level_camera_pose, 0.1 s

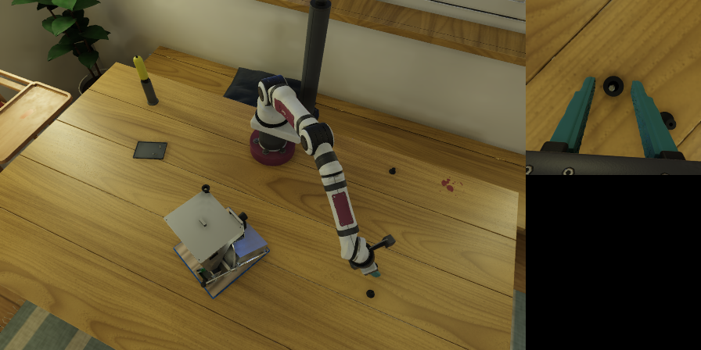R 324 1030 361, 45 89 13, 26 1 -96, 42. Camera 1054, 0 83 56, 100 1 0
R581758340545589513526501404042

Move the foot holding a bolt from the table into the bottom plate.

R581758340544589513526501404002
